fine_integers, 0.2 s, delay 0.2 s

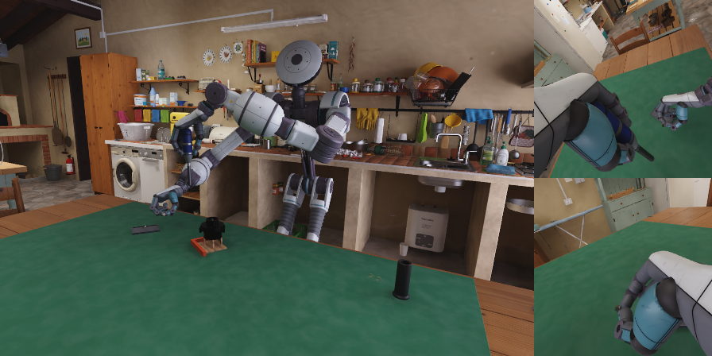R 756 -332 76, 54 51 -67, 71 -70 3, 0, tips 25 50 133, 27 68 135, 9 56 79. L 758 -180 376, 0 -4 -100, -43 90 -4, 27, tips 21 -34 153, 33 -80 155, 9 -81 154. Base. Camera 1669 665 531, -86 -46 -21, -48 88 2
75606,-33207,7627,-24276,-10335,-10949,0,2464,4951,13277,2745,6791,13510,893,5560,7859,75771,-18042,37559,6975,-30531,610,2673,2088,-3352,15328,3303,-7999,15464,873,-8130,15422,0,0,0

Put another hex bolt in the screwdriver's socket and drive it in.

75765,-28016,10783,-22116,-8730,-14440,0,2456,5313,13098,2846,6286,13203,893,5562,7850,75758,-17941,37313,6954,-30580,660,1171,2268,-6188,14434,3138,-6752,15023,843,-6780,14888,-5,0,0
